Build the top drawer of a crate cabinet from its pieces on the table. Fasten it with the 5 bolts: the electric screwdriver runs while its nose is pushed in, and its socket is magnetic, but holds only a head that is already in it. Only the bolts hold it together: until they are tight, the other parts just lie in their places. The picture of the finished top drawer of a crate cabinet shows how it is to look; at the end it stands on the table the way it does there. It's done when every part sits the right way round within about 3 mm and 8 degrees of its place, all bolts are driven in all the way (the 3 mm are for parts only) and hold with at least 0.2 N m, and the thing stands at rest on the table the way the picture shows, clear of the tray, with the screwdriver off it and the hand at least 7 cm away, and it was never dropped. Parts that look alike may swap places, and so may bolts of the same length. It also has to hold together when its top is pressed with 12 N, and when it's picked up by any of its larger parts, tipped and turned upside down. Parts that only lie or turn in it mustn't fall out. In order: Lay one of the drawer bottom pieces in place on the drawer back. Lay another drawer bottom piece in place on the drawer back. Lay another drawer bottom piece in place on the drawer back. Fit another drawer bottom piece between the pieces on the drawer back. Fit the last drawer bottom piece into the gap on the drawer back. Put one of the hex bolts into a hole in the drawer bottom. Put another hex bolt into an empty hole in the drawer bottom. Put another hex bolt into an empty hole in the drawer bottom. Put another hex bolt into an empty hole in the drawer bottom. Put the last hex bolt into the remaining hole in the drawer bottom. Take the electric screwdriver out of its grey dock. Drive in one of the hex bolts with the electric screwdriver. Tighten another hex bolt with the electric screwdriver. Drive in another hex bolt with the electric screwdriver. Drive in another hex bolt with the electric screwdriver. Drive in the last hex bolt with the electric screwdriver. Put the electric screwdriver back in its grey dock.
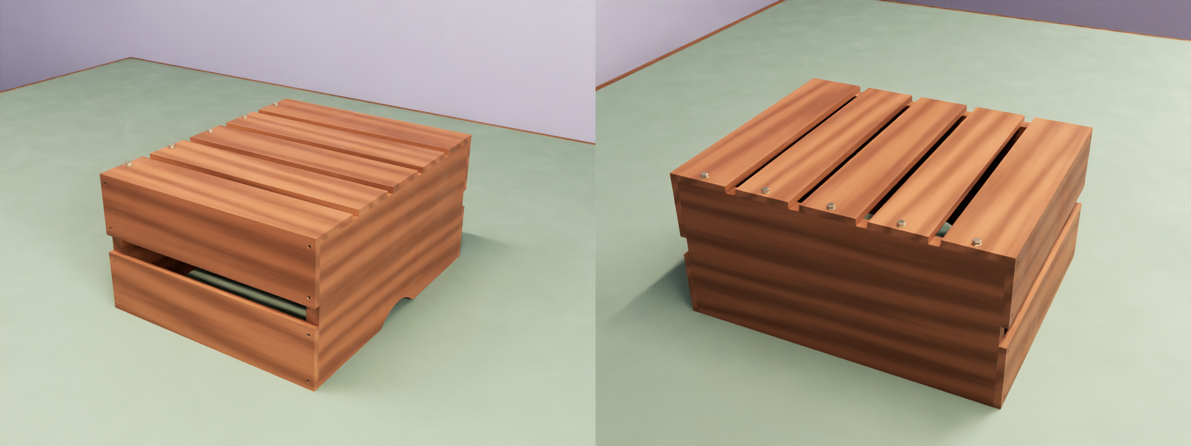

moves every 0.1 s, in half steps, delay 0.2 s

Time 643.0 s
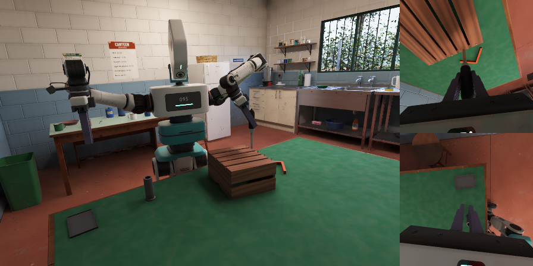C514 R392557451500600500466500594014e357514513 L566569534551586503493500600031e580490585

hold
hold
hold
hold
hold
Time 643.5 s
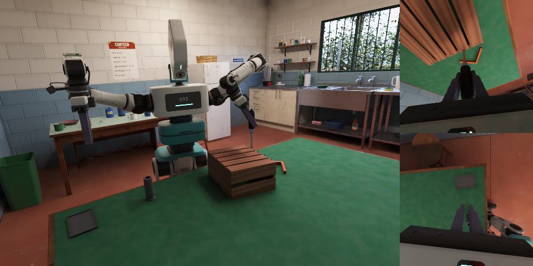C514 R392557451500600500466500594014e357514513 L566569534551586503493500600031e580490585

L500510500
hold
hold
hold
hold
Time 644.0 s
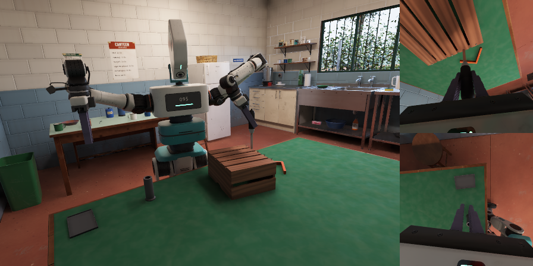C514 R392557451500600500466500594014e357514513 L566569534551586503493500600031e580490585

hold
hold
hold
hold
L500510500
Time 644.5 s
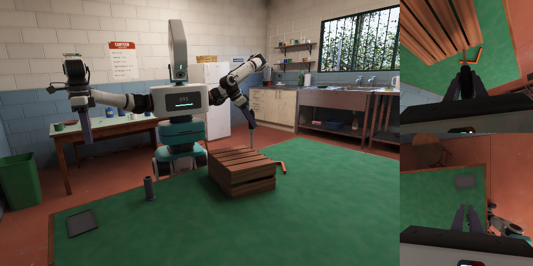C514 R392557451500600500466500594014e357514513 L566569534551586503493500600031e580490585

hold
hold
hold
hold
hold
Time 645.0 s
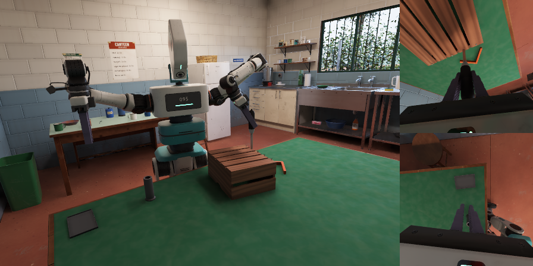C514 R392557451500600500466500594014e357514513 L566569534551586503493500600031e580490585

hold
hold
L501510498
hold
hold
